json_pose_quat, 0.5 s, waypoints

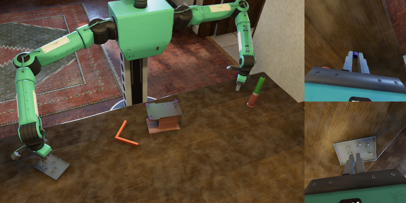R 556 -651 80, 0 0 -100, -76 -65 0, 6. L 395 545 37, 0 0 -100, -75 66 0, 15. Camera 1303 -425 1096, -65 27 -71, 36 93 2
{"right": {"position": [0.556, -0.651, 0.080], "rotation": [0.001, -0.909, 0.416, 0.001], "gripper": 0.006}, "left": {"position": [0.395, 0.545, 0.037], "rotation": [0.000, -0.411, 0.912, 0.001], "gripper": 0.015}}

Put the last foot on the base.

{"right": {"position": [0.556, -0.652, 0.079], "rotation": [0.001, -0.910, 0.416, 0.001], "gripper": 0.008}, "left": {"position": [0.451, 0.362, 0.110], "rotation": [-0.002, -0.179, 0.984, -0.001], "gripper": 0.009}}
